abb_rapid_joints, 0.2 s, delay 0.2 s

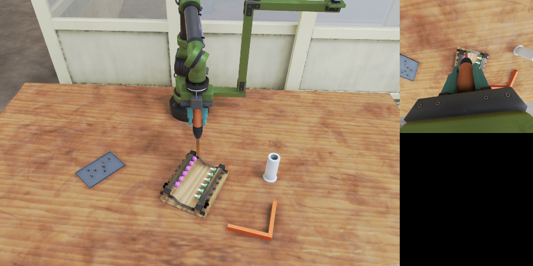R joints 19 -1 29 114 -22 79 -13, 314 55 209, 0 0 -100, 0 100 0, 32. Camera 1109 109 884, -74 -4 -68, -6 100 0
MoveAbsJ [19.1,-0.7,28.9,114.3,-21.9,78.6,-12.8], vmax, fine, tool0;
g_MoveTo 32.1;

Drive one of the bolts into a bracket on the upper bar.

MoveAbsJ [19.2,-0.5,28.8,114.3,-21.9,78.4,-12.8], vmax, fine, tool0;
g_MoveTo 15.5;
